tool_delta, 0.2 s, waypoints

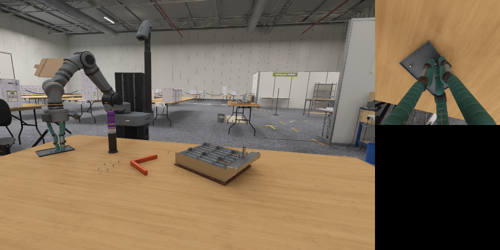R -640 304 873, 4 100 -4, 82 -5 -56, 14. Base. Camera 1086, 0 19 98, 100 -2 0

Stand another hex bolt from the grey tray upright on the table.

R501500504500500500500
